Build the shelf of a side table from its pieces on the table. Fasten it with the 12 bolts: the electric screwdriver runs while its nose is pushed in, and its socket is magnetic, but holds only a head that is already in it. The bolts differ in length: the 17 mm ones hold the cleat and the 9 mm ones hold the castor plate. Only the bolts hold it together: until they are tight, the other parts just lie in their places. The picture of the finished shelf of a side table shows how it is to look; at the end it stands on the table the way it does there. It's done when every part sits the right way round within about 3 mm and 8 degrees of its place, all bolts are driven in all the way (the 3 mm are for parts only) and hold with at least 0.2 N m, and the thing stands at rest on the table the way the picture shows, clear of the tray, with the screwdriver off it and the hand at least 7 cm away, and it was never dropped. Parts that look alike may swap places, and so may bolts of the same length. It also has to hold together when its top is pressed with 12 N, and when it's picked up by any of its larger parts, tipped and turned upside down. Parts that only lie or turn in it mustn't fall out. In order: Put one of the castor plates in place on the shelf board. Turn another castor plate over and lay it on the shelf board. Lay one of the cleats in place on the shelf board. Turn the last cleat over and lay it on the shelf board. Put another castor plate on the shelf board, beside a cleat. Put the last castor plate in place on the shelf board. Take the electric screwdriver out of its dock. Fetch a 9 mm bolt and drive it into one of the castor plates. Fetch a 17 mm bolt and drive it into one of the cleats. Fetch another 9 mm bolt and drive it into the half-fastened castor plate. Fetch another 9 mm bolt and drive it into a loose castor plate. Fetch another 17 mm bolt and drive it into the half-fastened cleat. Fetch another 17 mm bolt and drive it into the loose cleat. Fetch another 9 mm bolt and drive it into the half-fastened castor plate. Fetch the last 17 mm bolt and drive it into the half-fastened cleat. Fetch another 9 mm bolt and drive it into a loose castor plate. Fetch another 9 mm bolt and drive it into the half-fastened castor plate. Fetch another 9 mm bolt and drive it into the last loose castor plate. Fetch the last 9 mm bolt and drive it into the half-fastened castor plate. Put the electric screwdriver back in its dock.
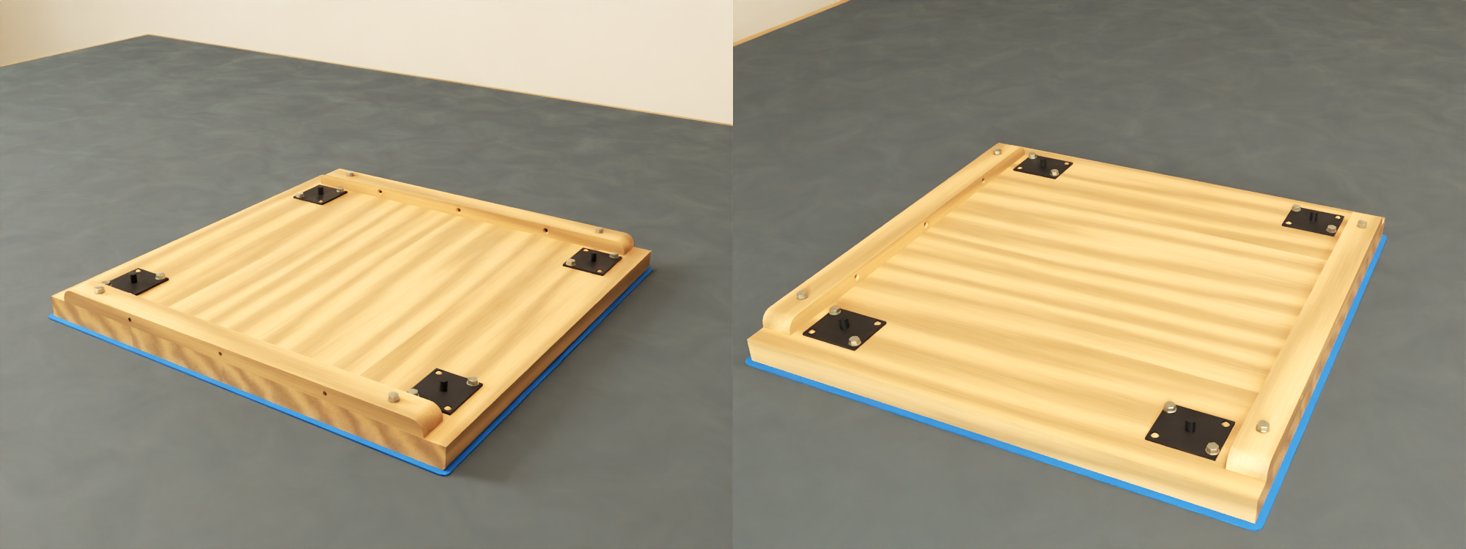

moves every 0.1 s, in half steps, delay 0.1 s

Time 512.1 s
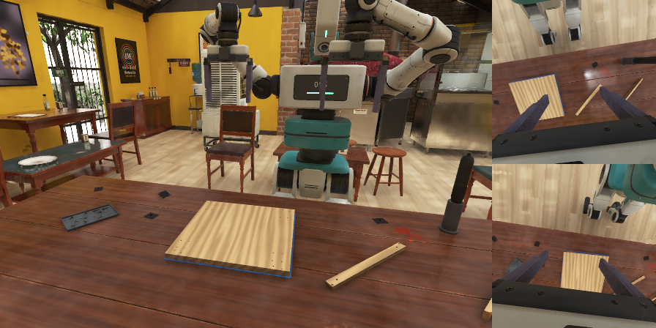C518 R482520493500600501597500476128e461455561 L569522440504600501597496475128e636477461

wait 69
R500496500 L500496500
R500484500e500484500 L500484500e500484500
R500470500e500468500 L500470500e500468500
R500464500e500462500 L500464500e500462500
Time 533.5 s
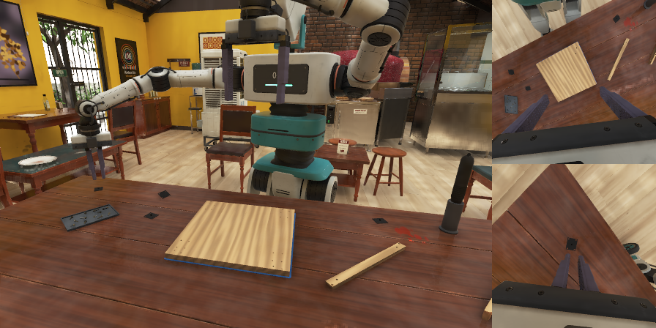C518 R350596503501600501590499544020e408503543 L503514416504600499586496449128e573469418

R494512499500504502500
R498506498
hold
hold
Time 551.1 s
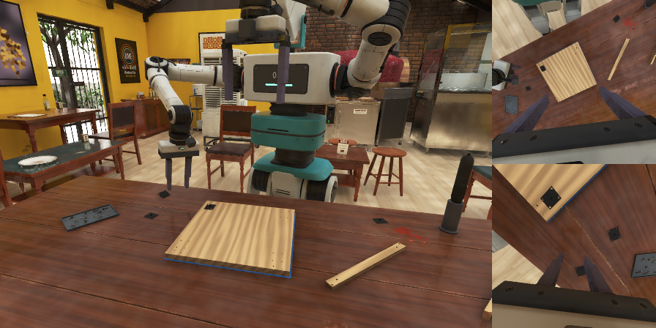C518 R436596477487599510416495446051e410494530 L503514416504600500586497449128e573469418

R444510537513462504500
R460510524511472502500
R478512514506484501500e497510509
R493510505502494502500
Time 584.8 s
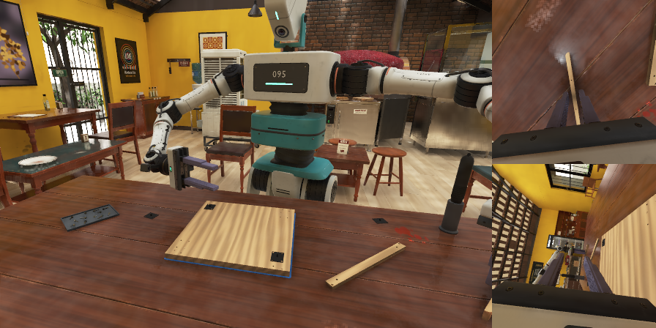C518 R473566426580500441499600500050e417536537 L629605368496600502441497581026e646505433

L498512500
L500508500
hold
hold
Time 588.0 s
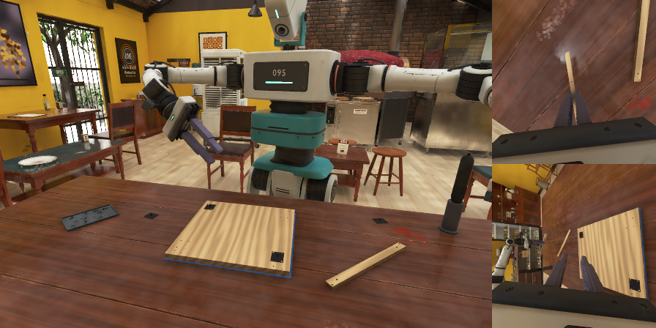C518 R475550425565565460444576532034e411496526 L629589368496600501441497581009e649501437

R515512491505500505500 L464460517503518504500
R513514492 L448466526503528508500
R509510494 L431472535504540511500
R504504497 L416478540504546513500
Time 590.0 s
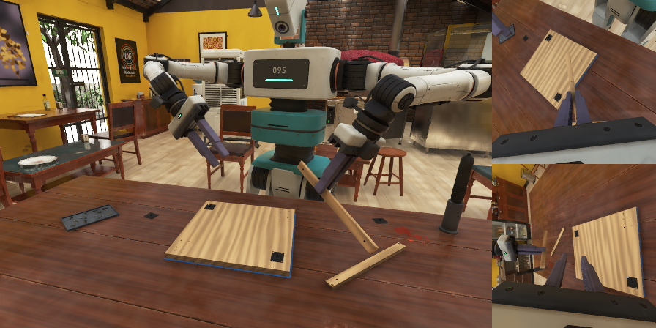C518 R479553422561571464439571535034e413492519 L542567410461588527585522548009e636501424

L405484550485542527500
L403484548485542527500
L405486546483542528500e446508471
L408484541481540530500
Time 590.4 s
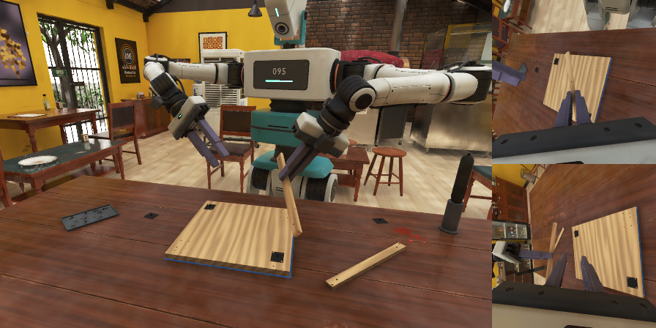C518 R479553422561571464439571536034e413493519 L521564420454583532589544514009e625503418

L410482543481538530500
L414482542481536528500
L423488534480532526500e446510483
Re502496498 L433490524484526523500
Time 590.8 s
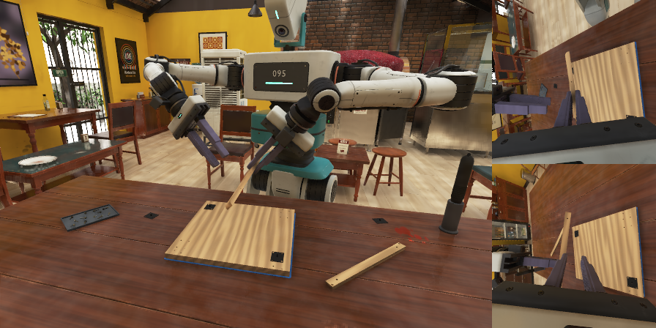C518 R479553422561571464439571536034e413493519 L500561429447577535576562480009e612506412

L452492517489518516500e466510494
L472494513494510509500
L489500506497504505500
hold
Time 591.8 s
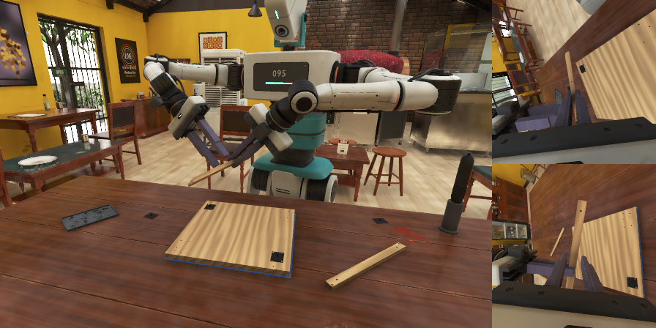C518 R479553422561571464439571536034e413493519 L488560433442573536563568463009e604507410

R512510498
R513514496
R513514496
R509512494
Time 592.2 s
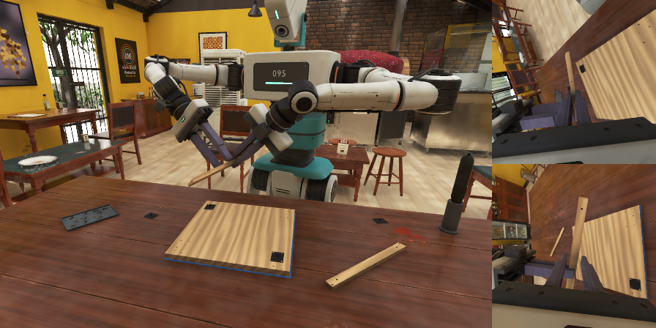C518 R481555422561571464439571536034e414493518 L488560433442573536563568463009e604507410

R506508497
hold
hold
hold
hold
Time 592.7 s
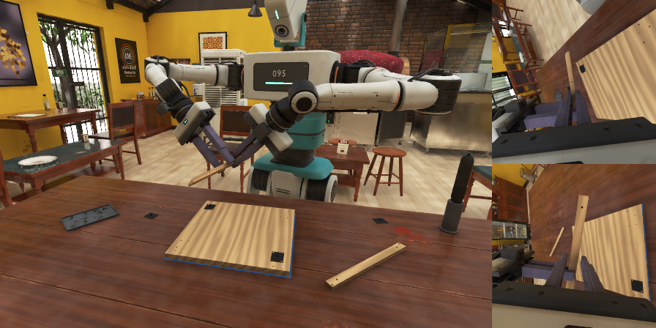C518 R482557421561571464439571536034e414494517 L488560433442573536563568463009e604507410

R500500500500500502466
hold
R500500500
hold
hold
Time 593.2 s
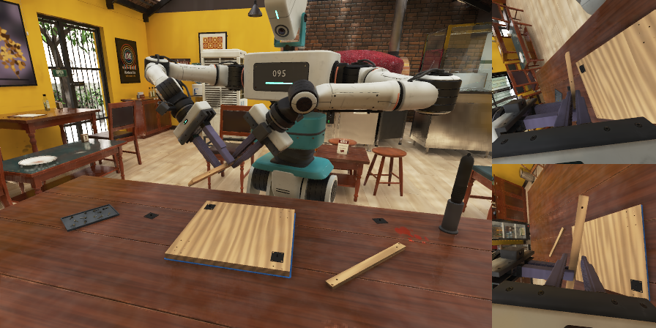C518 R482557421560571464438570536034e414493516 L488560433442573536563568463009e604507410

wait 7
L500500500500500500523
hold
hold
hold
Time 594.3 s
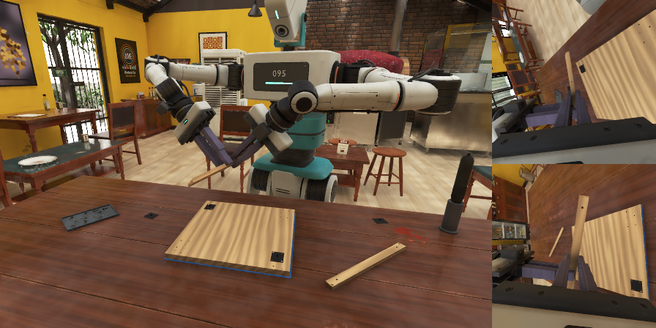C518 R482557421560571464438570536019e414493516 L488560433442573536563568463012e604507410

hold
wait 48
R498502500 L502498498
R496506501 L505494495
R493512505498498500500 L511490492
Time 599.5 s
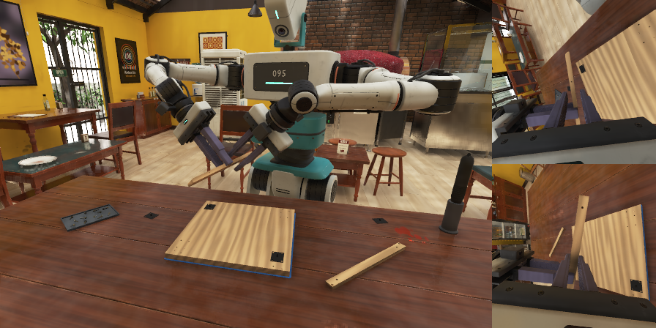C518 R482557421560571464438570536019e414494516 L488560433442573536563568463032e604507410

R492518514497494505500 L518484489
R494524521494488511500 L524480486503496495500
R499532529489478520500 L531486480508490488500
R508536535487468529500 L538498475515484479505
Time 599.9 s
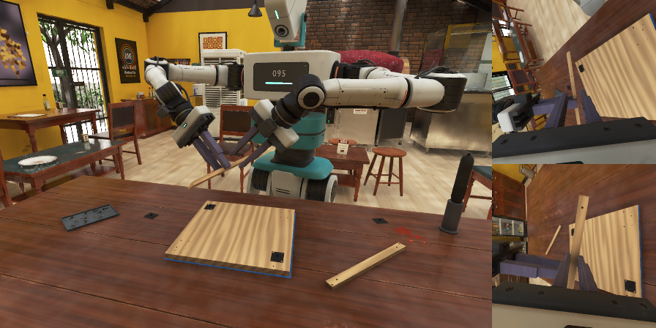C518 R481561424559573465434568531019e413495518 L492556431443574536564568464032e607506411

R517538540484458535500 L545514469519474470500
R522538545482452538500 L554526470524466463500
R523536547484450537500 L553530468525462459500
R525534548486448537500 L553534468524458455497e498480498
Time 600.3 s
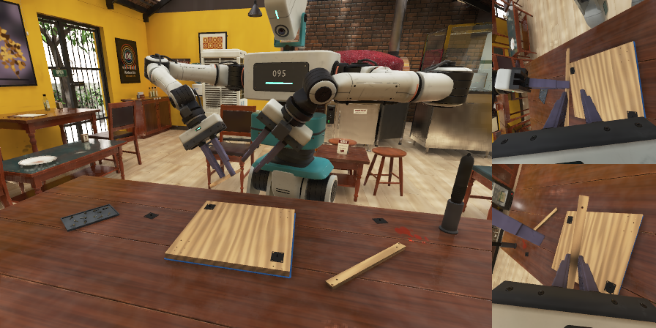C518 R485569432549583472414551499019e414492516 L503558425452580537582555488037e610503412

R527538548488444537500 L555536468522456455500
R527538548490444536500 L557536465520456456500
R527538546492444534500e533478456 L556536463518454454500
R522536545495442531500 L553534466514452455500e487484496
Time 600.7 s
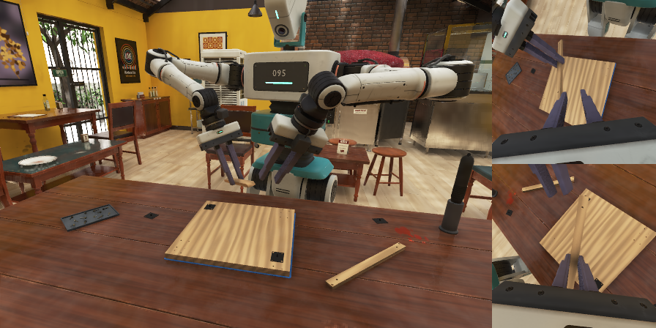C518 R493577444534592481412523457019e419488509 L515565418468586539594524525034e610500412

R522534545499440531500e539488448 L553534466510452455500
R524532544501440528500 L555534466508452456500e487486496
R523532547503442526500 L559538467506450454500
R522528543504444524500 L557534465502450455500
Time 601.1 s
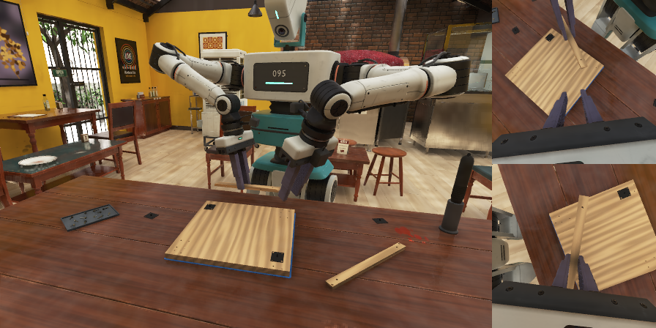C518 R500585455518598491438504422019e428484497 L527572412484591539579489560034e607498411

R522534541506450521500 L555536468500450457500
R517532529505458517500 L555532468496450458500
R510532521504472511500 L557532469492450457500
R504528509503484506500 L558530471490448457500
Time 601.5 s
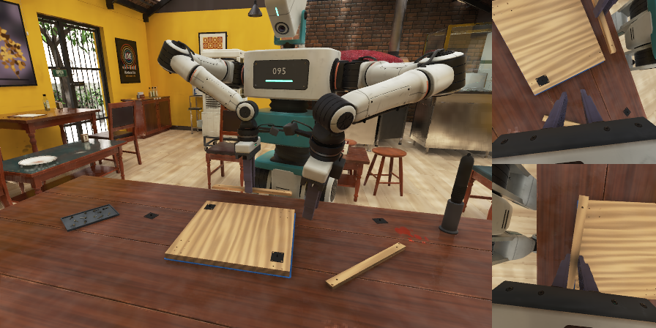C518 R505593465503600498473499404019e439485486 L539580405500593536543467584034e604497410

R503518504 L559530469489448459500e484494499
R500510502 L561530467487450460500
R500504500 L555526466483450460500
L551526464481452461500
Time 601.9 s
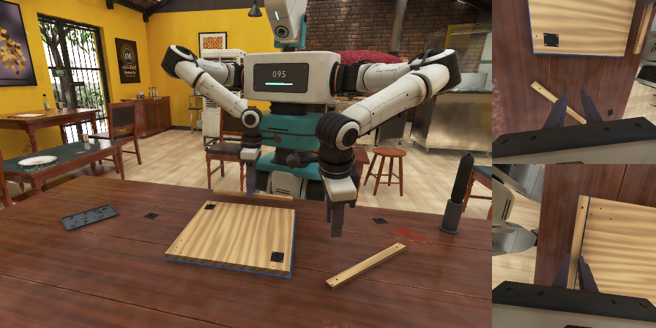C518 R505598467501600500480500402019e441489484 L552587398517593532495468595034e600496410

L549532467479454463500
R500500500 L544532472480460469500
L533526478486472476500
L521522484489482484500
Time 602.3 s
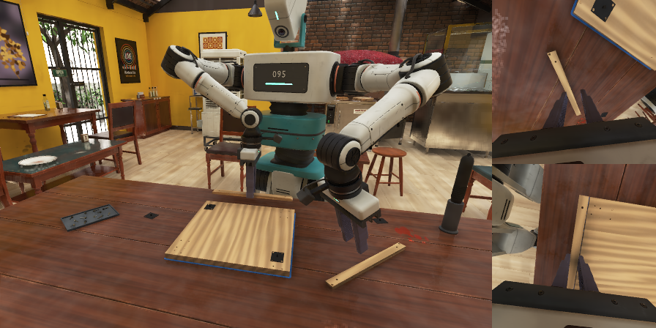C518 R505598467501600500479500402019e441489484 L561594390532591527456489589034e595499409

L511520492492490491500
L504516497
hold
hold
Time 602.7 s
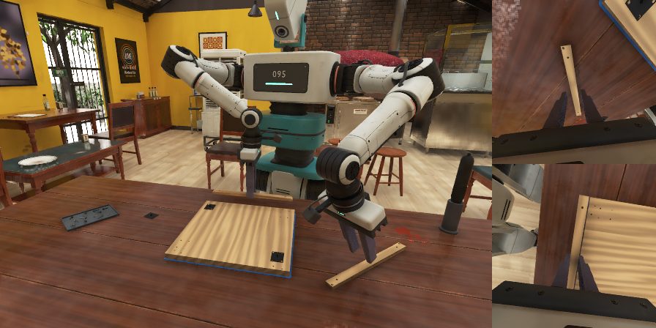C518 R505598467501600500479500402019e441488484 L564598388536589526447497585034e592501409

hold
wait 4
R500500498
R497504492
R493508485
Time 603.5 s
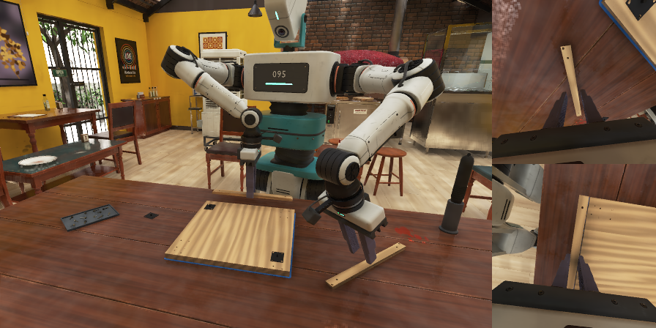C518 R505598466501600500479500402019e441488484 L564598388536590526447497585034e592502409

R489514475e505504495
R489516474
R493516481
R496516491
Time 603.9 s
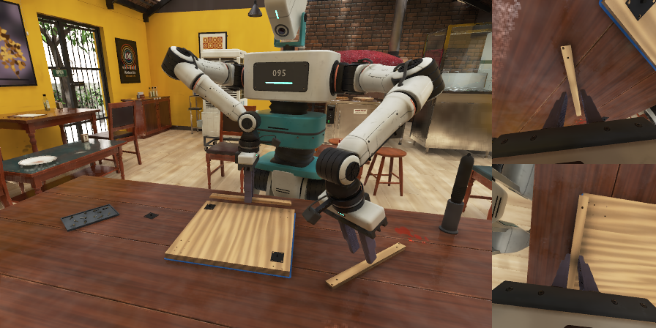C518 R503601462501600500479500402019e442490484 L564598388536590526447497585034e592501409

R499514496
R500512498
R498508498
R498506500
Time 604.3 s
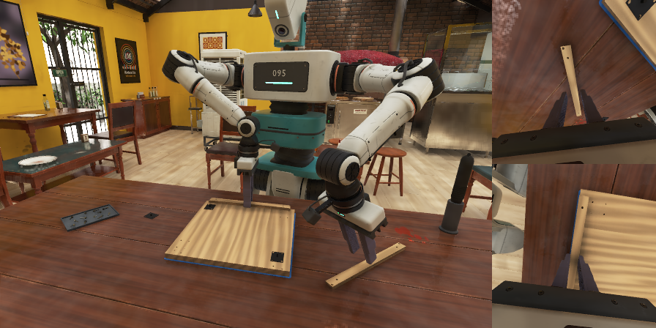C518 R503604460501600500479500402019e442492483 L564598388536590526447497585034e592501409

hold
R498504500500500500500
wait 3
R498500500
hold
hold
R496502501
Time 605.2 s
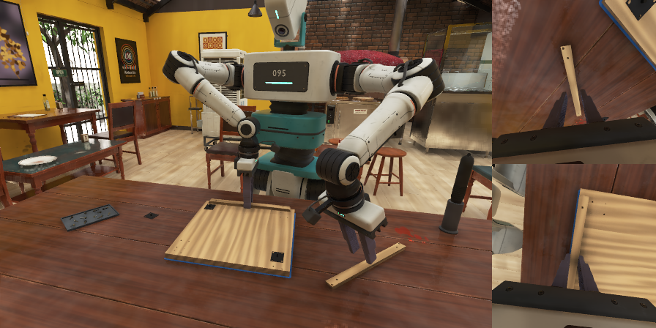C518 R503604460501600499480500402019e442493483 L564598388536590526447497585034e592501409

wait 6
R496500501
R494500499
R494502499
hold
R496504499
hold
hold
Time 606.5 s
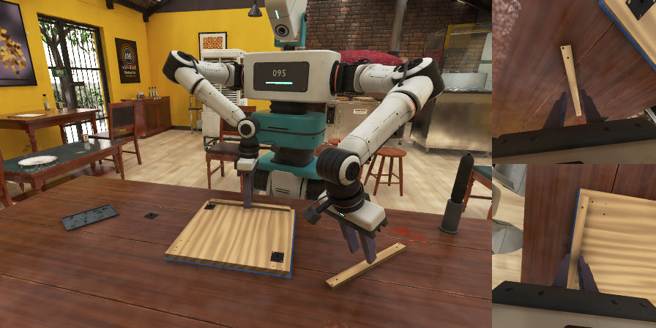C518 R503604460501600500480500402019e442493483 L564598388536590526447497585034e592501409

hold
hold
R496504499500500500515
R496504499500500500508
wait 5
R498502500
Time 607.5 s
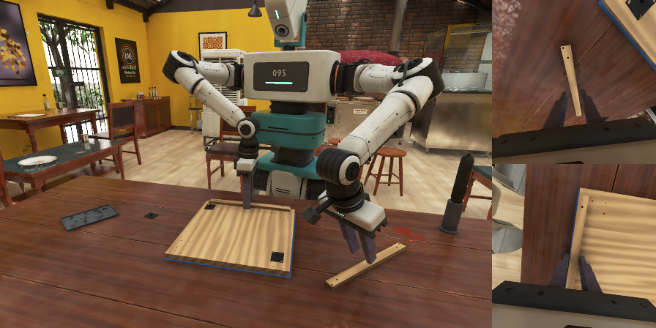C518 R502604460500600500479500402027e442493483 L564598388536590526447497585034e591501409

hold
hold
hold
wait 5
L500508500
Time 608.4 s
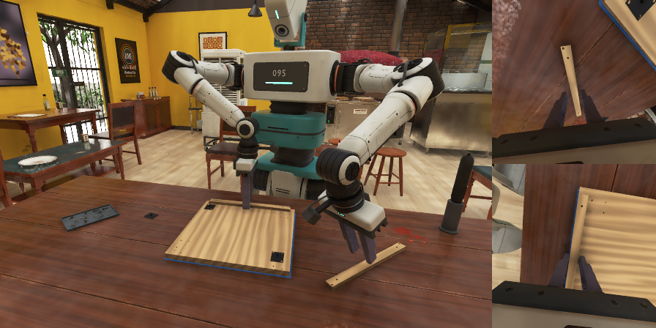C518 R502604460501600499480500402027e442493483 L564598388536590526447497585034e592501409

L500516500
L500524500
L500528498
L500526498
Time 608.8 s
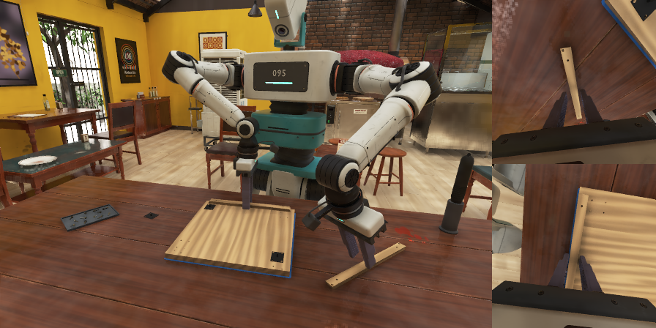C518 R502604460501600499480500402027e442493483 L564602388536590526447497585034e591503409

L498520500
L498516500
L498512498
hold
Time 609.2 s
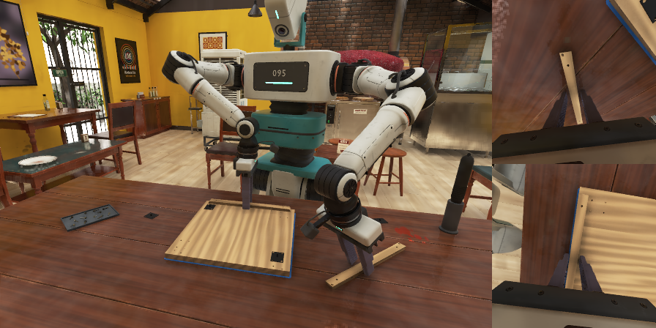C518 R502604460501600499480500402027e442493483 L564607388536590526447497585034e589506409

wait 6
L500500500500500500466
hold
hold
hold
hold
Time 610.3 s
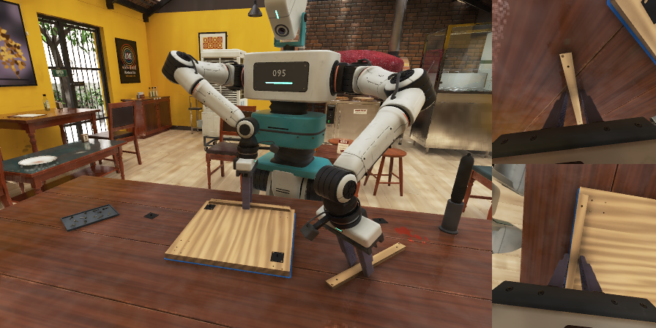C518 R502604460501600499480500402027e442493483 L564607388536590526447497585034e589507409

hold
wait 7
R500500502 L500498500
R500494502 L500492500
R500482500500502500500 L500480500
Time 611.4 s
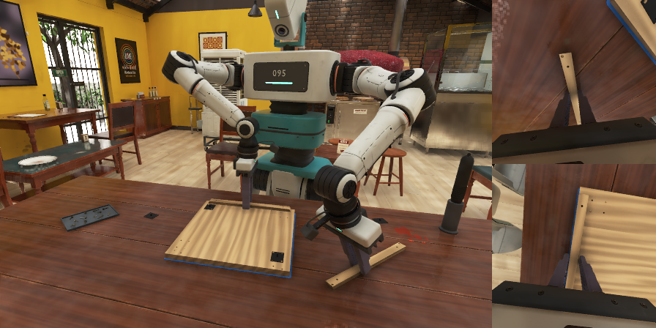C518 R502604460501600500480500402027e442493483 L564607388536590526447497585019e589507409

R500470498498504498500 L500466500
R497464496497512494507 L500454500
R493460493496524491500 L500446500502500500500
R489462486493538485500 L500442498
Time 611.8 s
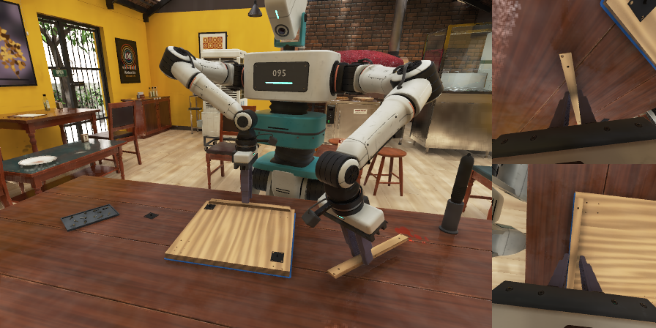C518 R502597459503600498472499404027e439489485 L564598388536590525447497585019e591502409

R488468480492552477500 L500442498
R486472478491558473500 L498444500
R484474479493560471500e448502560 L494446503503502504500
R484472479496562468500 L485448509508506513500e519470505
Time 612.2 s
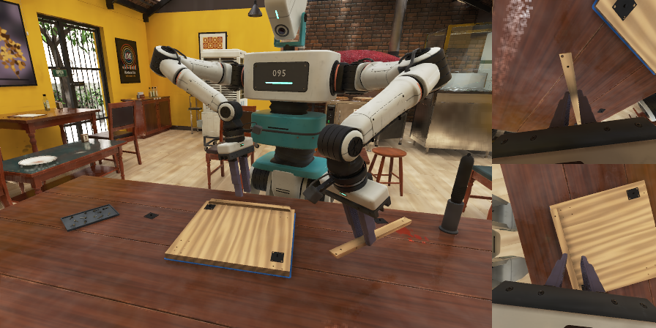C518 R498589454518597487437501422034e428488496 L563586388536590526448496585019e594496409

R484470477500562465500 L471448519512512524500
R484472477501560463500 L454450527516520534500
R480472479503558463500 L441454533520526545500
R480470479507556460500 L433454536522528555500
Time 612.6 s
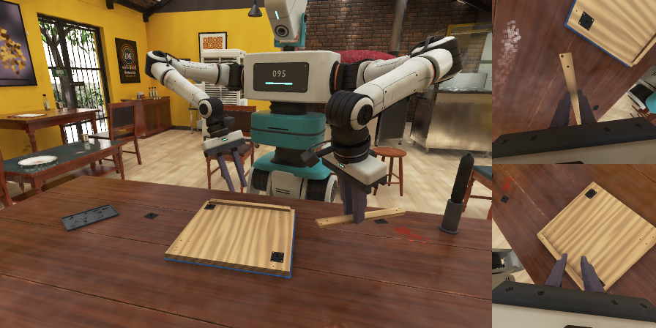C518 R493582447535590474411523460034e418490510 L556574393520593532462478590019e600490410

R480470479509554460500 L427450537521530559500
R480472479511554457500 L426448538517530560500
R480470477514552455500 L427448537511530561500
R480470477516548452500 L430450539505530564500
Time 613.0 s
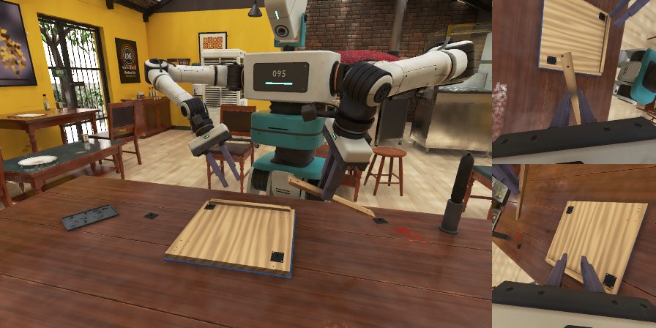C518 R486576442549579463415553501034e411496525 L540562401487589543499456590019e609491412

R482470479518546452500 L430452539501528565500
R482470481519544450500 L426458540498526565500e537520512
R480470481521542447500 L422472539494524566500
R480470481523538447500 L420484539490520567500
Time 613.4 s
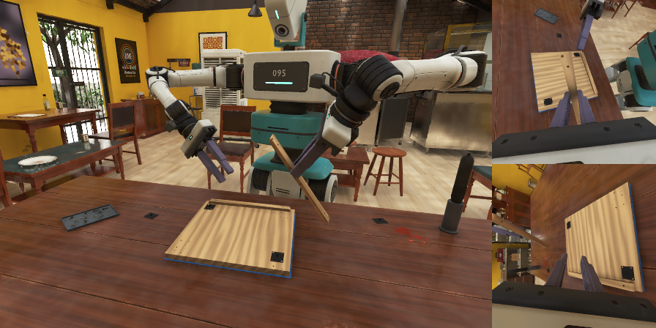C518 R480569438562564454448577536034e409503535 L525552410455575549539467586019e618495414

R482466479525536447500 L418496539485516566500
R482464481527532444500 L416500540481514566500
R481466485528530442500 L416500540478512567500
R481468485528526442500 L422500539477508563500e501556508
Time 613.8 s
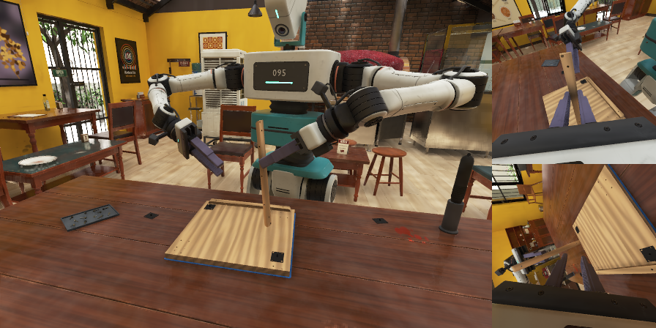C518 R475564434572545447495579561034e408510541 L506551419429552548558504581019e622505416

R483468483527522444500 L429500537476504559500
R488474480526518451500 L441498531477502551500
R500482478521514460500 L454498527483500540500
R510490476513510473500 L467500518489498526500
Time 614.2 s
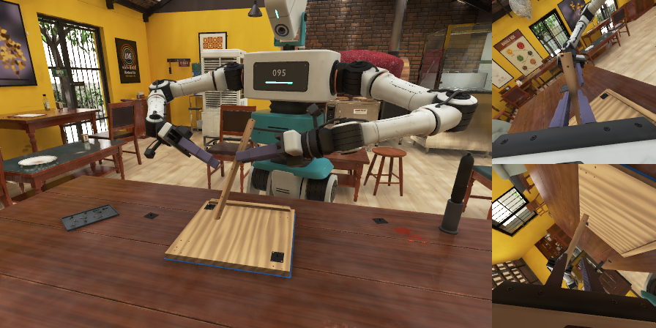C518 R472559431577527442535559573034e409515542 L492551426414527544551542575019e622518418

R520498476507504484500 L482500511494500513500
R523502480 L495498505497500505500
R518502485 L498500500
R510502490500502500500
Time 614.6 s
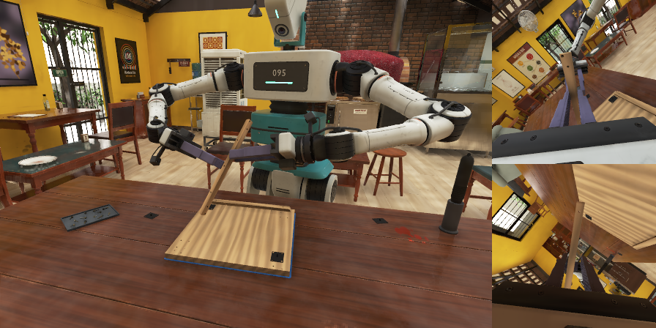C518 R476559426578522441543550575034e410519538 L488551428412521542546550573019e620524420

hold
R502500500
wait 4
R502500498
R507502493
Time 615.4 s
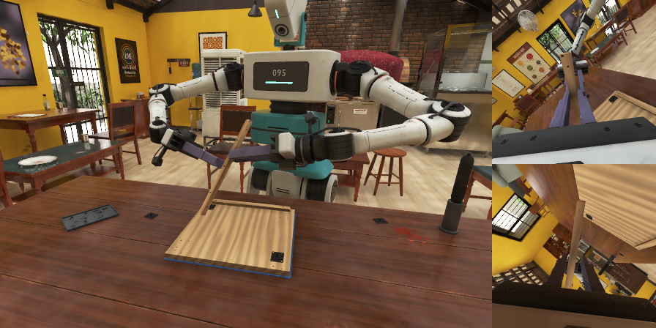C518 R478559425578521441543550575034e411519537 L488551428412521542547550573019e620525420

R512504488
R518506485
R518506487
R512504490
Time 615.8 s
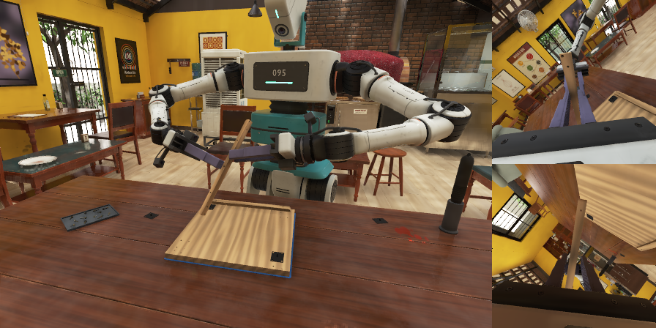C518 R480560423578521441543550575034e411520534 L488551428412521542547550573019e620525420

R507502493
R504500497
hold
hold
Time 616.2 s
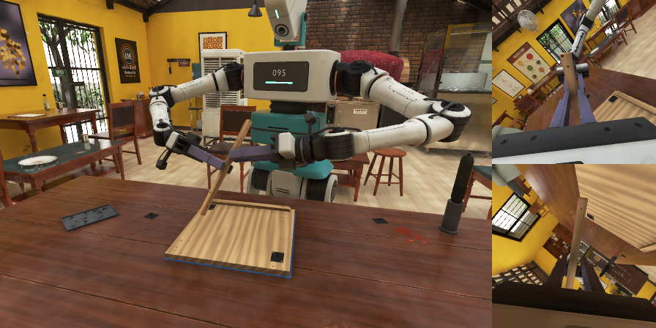C518 R482560421578521441543550575034e412521532 L488551428412521542547550573019e620525420

hold
R500500500500500500466
hold
hold
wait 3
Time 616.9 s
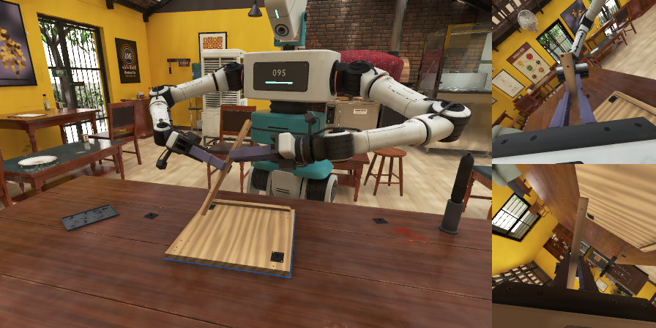C518 R482560421577522440543550575019e412521532 L488551428412521542547550573019e620525420

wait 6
L500500500500500500515
L500500500500500500513
hold
hold
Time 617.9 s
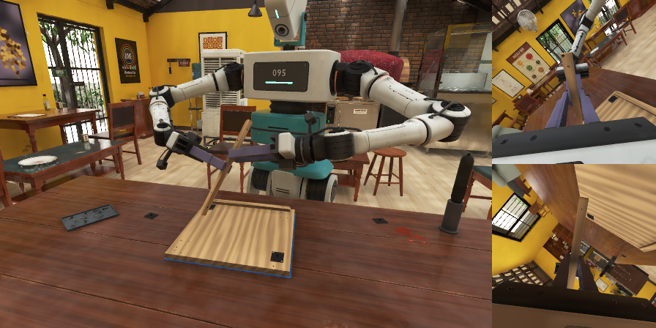C518 R482560421578521441543550575019e412521532 L488551428412521542547549573034e620524420

L500500500
hold
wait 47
R496496503 L504500499
R493492505 L508498499
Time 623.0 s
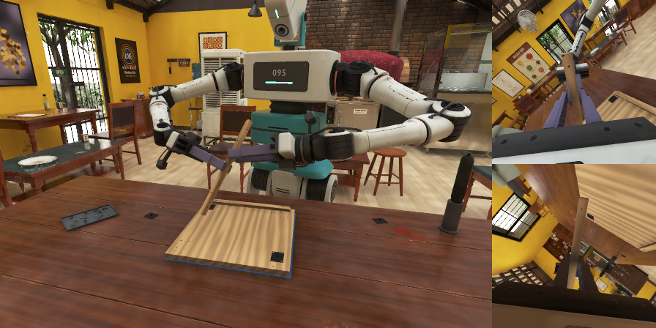C518 R482560421578522441543550575019e412521532 L488551428412521542547549573032e620524420

R488488510 L517496495
R486484515 L525494489
R482482513 L528492487
R482484511 L528494489
